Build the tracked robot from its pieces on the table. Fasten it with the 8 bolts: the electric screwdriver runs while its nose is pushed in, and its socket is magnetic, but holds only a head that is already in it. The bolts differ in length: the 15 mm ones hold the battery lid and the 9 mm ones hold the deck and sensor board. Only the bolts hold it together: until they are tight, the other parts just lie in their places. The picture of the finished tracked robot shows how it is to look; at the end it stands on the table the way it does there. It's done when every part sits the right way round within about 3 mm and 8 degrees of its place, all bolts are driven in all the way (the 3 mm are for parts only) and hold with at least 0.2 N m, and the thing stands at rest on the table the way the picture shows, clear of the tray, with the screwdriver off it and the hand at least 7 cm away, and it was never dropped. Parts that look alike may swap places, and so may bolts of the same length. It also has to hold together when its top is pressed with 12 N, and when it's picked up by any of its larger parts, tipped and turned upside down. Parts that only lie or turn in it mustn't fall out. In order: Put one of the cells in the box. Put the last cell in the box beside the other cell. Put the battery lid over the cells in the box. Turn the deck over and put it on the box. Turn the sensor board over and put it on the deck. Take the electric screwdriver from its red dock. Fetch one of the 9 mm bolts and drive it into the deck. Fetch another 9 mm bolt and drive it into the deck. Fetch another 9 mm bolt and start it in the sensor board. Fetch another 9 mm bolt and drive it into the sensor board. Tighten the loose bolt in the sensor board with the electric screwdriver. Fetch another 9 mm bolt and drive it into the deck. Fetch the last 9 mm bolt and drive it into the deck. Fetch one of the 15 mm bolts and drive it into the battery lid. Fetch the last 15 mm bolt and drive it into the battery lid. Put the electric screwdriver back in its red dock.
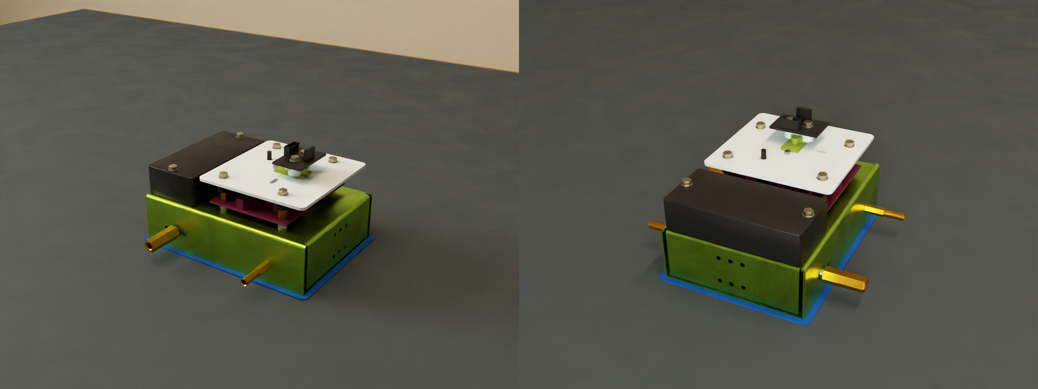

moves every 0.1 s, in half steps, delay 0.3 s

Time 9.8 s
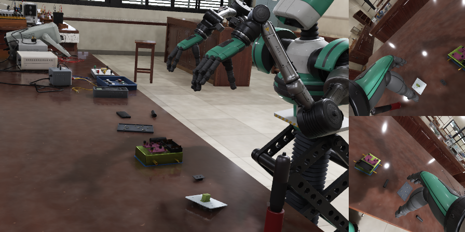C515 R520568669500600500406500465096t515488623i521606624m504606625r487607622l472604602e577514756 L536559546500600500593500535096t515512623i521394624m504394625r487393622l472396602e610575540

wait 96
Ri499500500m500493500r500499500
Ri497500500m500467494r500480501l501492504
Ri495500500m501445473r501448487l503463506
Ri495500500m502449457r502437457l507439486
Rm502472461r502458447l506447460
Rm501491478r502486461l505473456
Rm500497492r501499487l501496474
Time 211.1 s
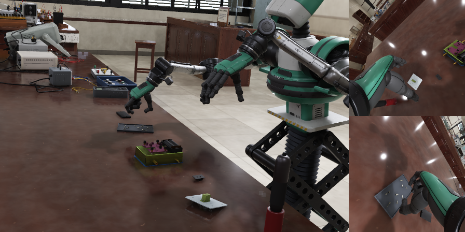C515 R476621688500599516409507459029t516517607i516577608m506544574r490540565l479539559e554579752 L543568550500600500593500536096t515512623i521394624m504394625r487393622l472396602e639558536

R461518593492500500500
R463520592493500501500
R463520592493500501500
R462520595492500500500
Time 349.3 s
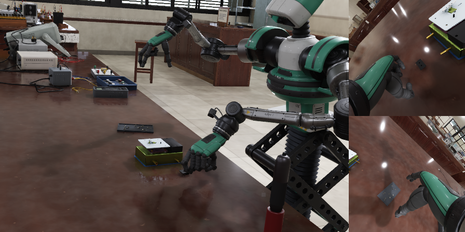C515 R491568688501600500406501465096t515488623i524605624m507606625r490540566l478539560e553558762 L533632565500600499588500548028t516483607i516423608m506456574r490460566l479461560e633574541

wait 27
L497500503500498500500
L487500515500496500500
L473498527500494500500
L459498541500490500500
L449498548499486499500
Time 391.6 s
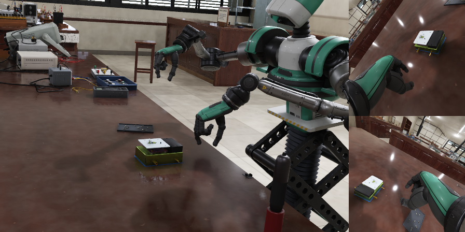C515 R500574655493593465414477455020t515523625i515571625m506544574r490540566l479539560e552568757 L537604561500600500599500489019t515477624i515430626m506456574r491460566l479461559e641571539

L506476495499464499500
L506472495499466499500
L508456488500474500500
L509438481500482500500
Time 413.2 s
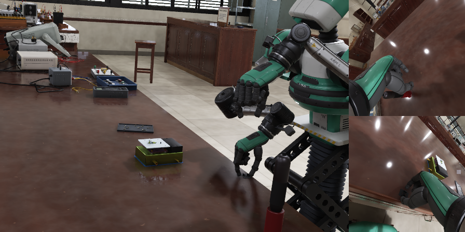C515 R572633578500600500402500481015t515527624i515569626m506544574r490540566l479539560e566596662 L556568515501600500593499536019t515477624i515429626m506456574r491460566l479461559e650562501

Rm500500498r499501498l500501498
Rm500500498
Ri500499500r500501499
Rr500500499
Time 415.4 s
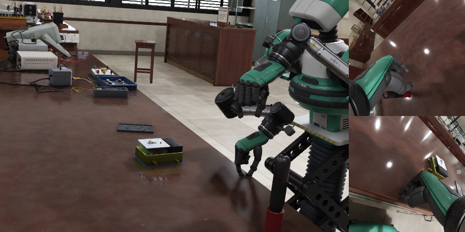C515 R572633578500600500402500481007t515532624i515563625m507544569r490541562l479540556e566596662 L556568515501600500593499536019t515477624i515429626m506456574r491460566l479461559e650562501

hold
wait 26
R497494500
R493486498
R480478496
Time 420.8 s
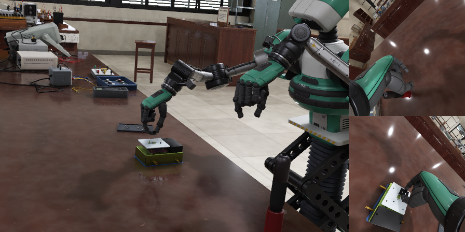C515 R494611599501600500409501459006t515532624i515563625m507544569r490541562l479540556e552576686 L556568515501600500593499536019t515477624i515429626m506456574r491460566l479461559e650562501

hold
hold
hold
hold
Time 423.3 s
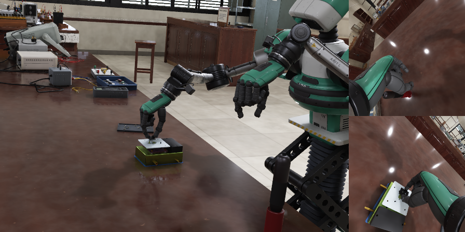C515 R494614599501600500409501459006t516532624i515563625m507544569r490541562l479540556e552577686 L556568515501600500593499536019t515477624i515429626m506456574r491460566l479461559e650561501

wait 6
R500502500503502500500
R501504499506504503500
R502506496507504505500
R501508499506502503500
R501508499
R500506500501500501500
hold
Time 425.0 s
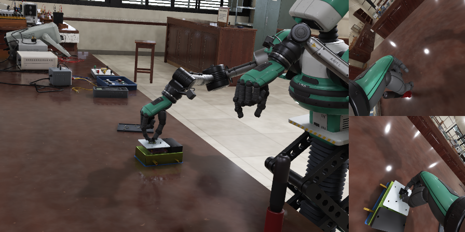C515 R494615599498600504408500461005t515534624i515562625m507544569r490541562l478540556e552577684 L556568515501600500593499536019t515477624i515429626m506456574r491460567l479461559e650561501

hold
hold
hold
hold
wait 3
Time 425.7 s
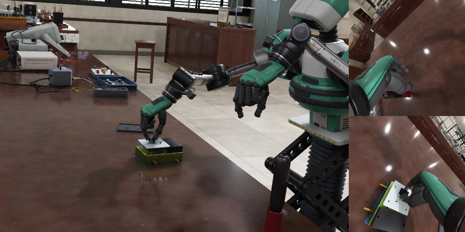C515 R494616599498600504408500461004t515534624i515562625m507544569r490541561l479540555e552577684 L556568515501600500593499536019t515477624i515429626m506456574r491460566l479461559e650561501

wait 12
Rt500501500i500499500
Rt500499500i500501500
hold
Rt500498500i500502500
Rt500497500i500503500
Ri500502500
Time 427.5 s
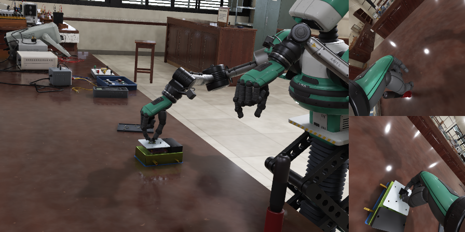C515 R494616599498600504408500461005t515533624i515563625m507544569r490541561l479540555e552577684 L556568515501600500593499536019t515477624i515429626m506456574r491460566l479461559e650561501

Rt500497500m500500501r500500501l500500501
Rm500500503r500500502l500500502
Rt500493500i500505500m500500504l500499503
Rt500494501r500500503l500499503
Rm500500502
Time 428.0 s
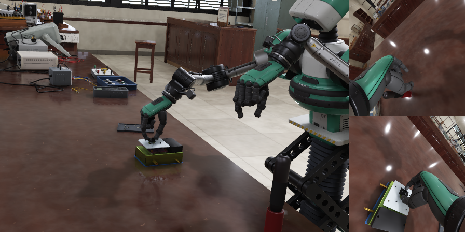C515 R494616599498600504408500461009t515530624i515565625m507544569r490541562l479540555e552577684 L556568515501600500593499536019t515477624i515429626m506456574r491460566l479461559e650561501

Ri500502500
Rt500499500r500500501
hold
hold
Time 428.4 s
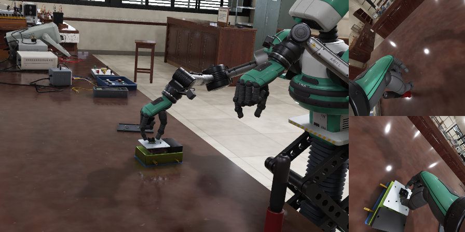C515 R494616599498600504408500461019t515523624i515570625m507544574r490541566l479539559e552577684 L556568515501600500593499536019t515477624i515429626m506456574r491460566l479461559e650561501

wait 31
Lt500505501i500494501m500500505r499500501
Lt499516502i502482501m499495523r499501515l501502507
Lt500527501i504475501m498472544r498486542l500498529
Lt500528498i505475498m498449544r496452553l496472547
Lt501520497i504484498m498444526r498440538l493443538
Li503491497m501469508r499449513l492442514
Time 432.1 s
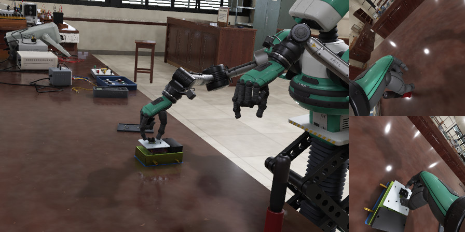C515 R494616599498600504408500461020t515523624i515570625m507544574r490541566l479539559e552577684 L556568515501600500593499536036t515487626i516417627m506455590r490462576l480463564e650561501

Lt500504499i501494498m500483499r501475499l497465496
Lr500489498l500487495
hold
Ll499494497
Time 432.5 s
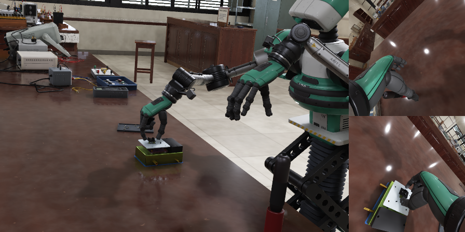C515 R494616599498600504408500461020t515523624i515570625m507544574r490541566l479539559e552577684 L556568515501600500593499536096t515512623i521395624m504399626r487398623l472405607e650561501

Lr500499500l499494497
hold
hold
hold
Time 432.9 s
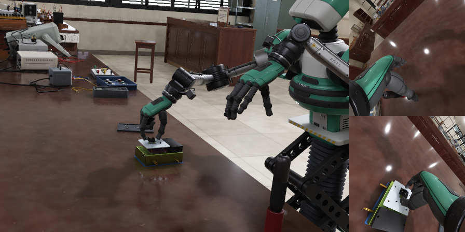C515 R494616599498600504408500461020t515523624i515570625m507544574r490541566l479539559e552577684 L556568515501600500593499536096t515512623i521394624m504394625r487393622l473399604e650561501

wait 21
R501492501 L501492499499504501500
R501474501 L506480495497514503500
R501458501 L510466490497526503500
R501448504 L510458488496532501500
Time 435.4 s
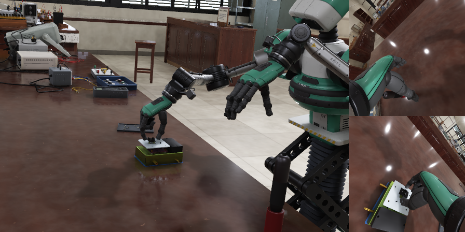C515 R494616599498600504408500461020t515523624i515571625m507544574r490541566l479539559e552577684 L556568515501600500594499535096t515512623i521394624m504394625r487393622l472396602e650561501

R505446517 L510456488494534503500
R508446539499502499500 L510456488494536505500
R513446559 L512458486493536507500
R514444574499502499500 L515464486493536507500
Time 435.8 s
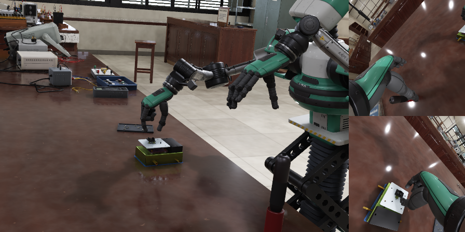C515 R494607599498600504408500461020t515523624i515571625m507544574r490541566l479539559e551575684 L558561512499600497599502517096t515512623i521394624m504394625r487393622l472396602e651560501

R515442584 L515472486494534508500
R514442588499502499500e516472576 L515478486493534510500
R515440587 L513484485491534511500
R515442584497502497500 L515490486492532512500
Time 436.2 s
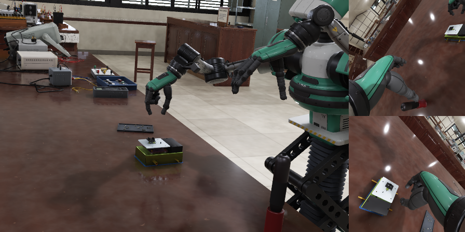C515 R497595612498600503407500463020t515523624i515571625m507544574r490541566l479539559e552571694 L560553509492599493599507490096t515512623i521394624m504394625r487393622l472396602e653558500

R515442584 L515496484491532514500
R518444587 L516502482490532515500
R517444586500502497500 L516504482491530517500
R517446580499502496500 L516506482489528518500e554486505
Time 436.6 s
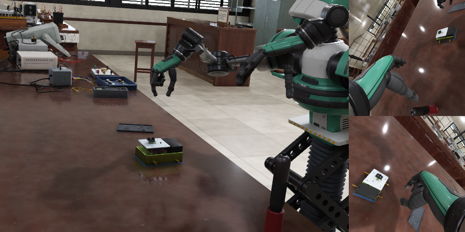C515 R500583630499600501407499464020t515523624i515571625m507544574r490541566l479539559e556566710 L563550506482598490593514466096t515512623i521394624m504394625r487393622l472396602e658557500

R513454567 L516510482489528521500e549494506
R508466550 L518514484488526522500
R504482531 L518522481486524524500
L516522477484520523500
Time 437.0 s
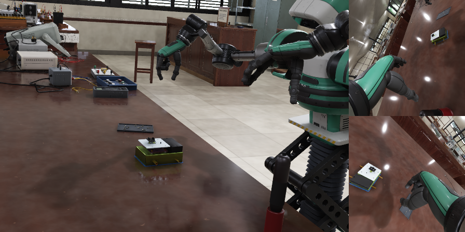C515 R504570649500600500406500465020t515523624i515571625m507544574r490541566l479539559e565558725 L566550502464593488578523442096t515512623i521394624m504394625r487393622l472396602e670555501

L516524477482518525500
L519524480481516526500
L521526481481514526500
L521526481478510526500
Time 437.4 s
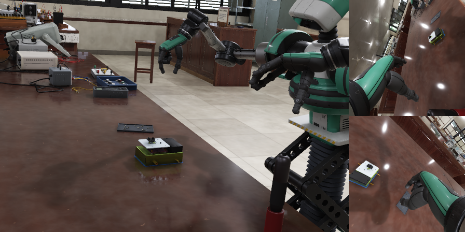C515 R504568653501600500407501464020t515523624i515571625m507544574r490541566l479539559e567557727 L568555497446583485563529428096t515512623i521394624m504394625r487393622l472396602e671571505

L519526482476506525500
L518530481474502524500
L516538482472500523500
L516542482472498520500
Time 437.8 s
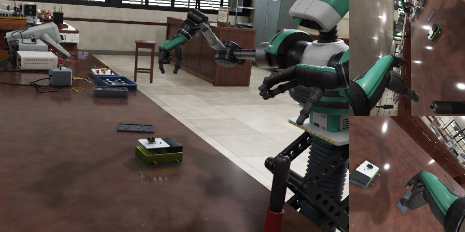C515 R505568653501600501407501464020t515523624i515571625m507544574r490541566l479539559e567557727 L572560493429567479551528419096t515512623i521394624m504394625r487393622l472396602e671586512

L518546484471496519500
L518550484470492517500
L518556484468490516500
L515562484467490514500
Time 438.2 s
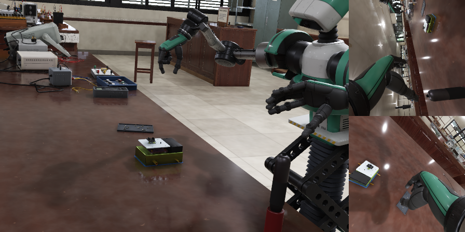C515 R504568653501600501407501465020t515523624i515571625m507544574r490541566l479539559e566557727 L575566489420551467548520415096t515512623i521394624m504394625r487393622l472396602e673595520

L513572485466488510500
L512584486467486506500
L512590486467486503500
L510590485469488502500
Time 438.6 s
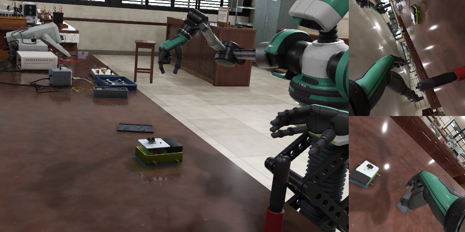C515 R505568653501600501407501465020t515523624i515571625m507544574r490541566l479539559e566557727 L578578485418532452552506415096t515512623i521394624m504394625r487393622l472396602e676606534

L509578486473488503500
L505556490480492502500
L503534494489494500500
hold
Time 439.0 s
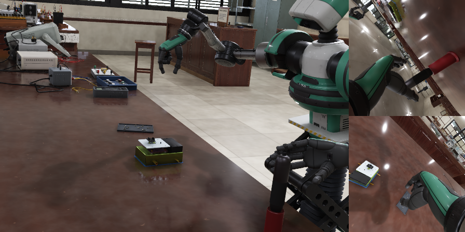C515 R505568653501600501407501465020t515523624i515571625m507544574r490541566l479539559e566557727 L581598481424515437561487422096t515512623i521394624m504394625r487393622l472396602e679614552

hold
L500500500
L500500500
hold
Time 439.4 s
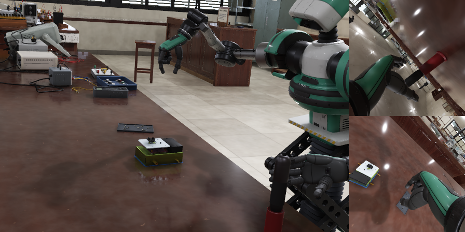C515 R504568653501600501407501465020t515523624i515571625m507544574r490541566l479539559e566557727 L581602480425512435563483425096t515512623i521394624m504394625r487393622l472396602e680615556

hold
L500498500499500501500
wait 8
L499500499
L488500490
L478500479
L467500473
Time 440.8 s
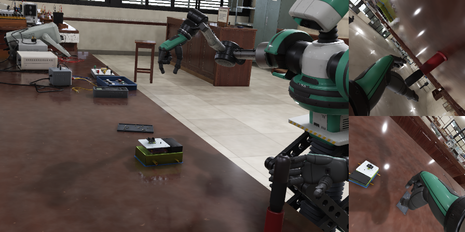C515 R504568653501600501407501465020t515523624i515571625m507544574r490541566l479539559e566557727 L581602480425511435563483425096t515512623i521394624m504394625r487393622l472396602e679615556

L463500472
L464500470
L464500470
L463498469
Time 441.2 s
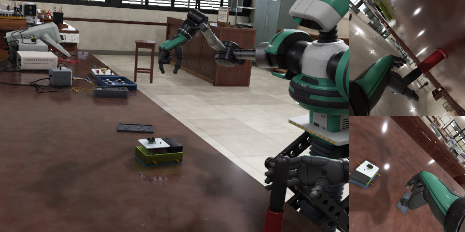C515 R505568653501600501407501465020t515523624i515571625m507544574r490541566l479539559e566557727 L577602476425511435563483425096t515512623i521394624m504394625r487393622l472396602e676614551

L464498468
L464498468
L466498469
L473498476
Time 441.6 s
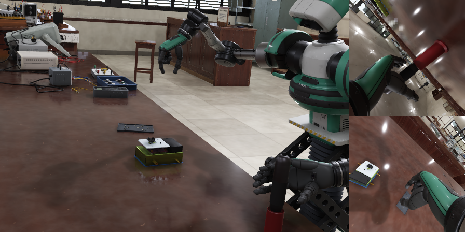C515 R505568653501600501407501465020t515523624i515571625m507544574r490541566l479539559e566557727 L568602469425511434563483425096t515512623i521394624m504394625r487393622l472396602e668613542

L481500482
L489500491
hold
hold
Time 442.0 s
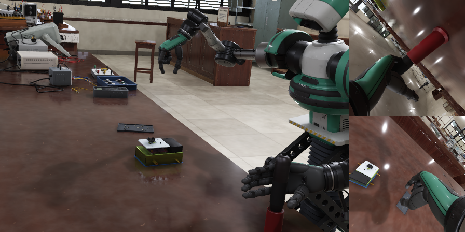C515 R504568653501600501407501465020t515523624i515571625m507544574r490541566l479539559e567557727 L562602463425511435563483425096t515512623i521394624m504394625r487393622l472396602e663611538

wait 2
Lt501497501i500509503m500502500
Lt507481504i501537500m501521499r500512502l500502501
Lt514455500i500564476m501556479r501546494l501523507
Lt516436486i499555445m501562450r502567465l505558495
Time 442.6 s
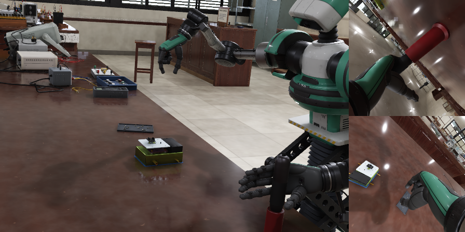C515 R504568653501600501407501465020t515523624i515571625m507544574r490541566l479539559e566557727 L560602462425511434563483425096t515512623i521394624m504394625r487393622l472396602e662611537

Lt512444477i501524441m501541447r503554441l507565464
Lt506468482i500501466m501512465r502524449l506539447
L503500500500502500500t501487489i500497487m500500484l501509459
Lt501493494i500496489m500498487r500499488l498498482
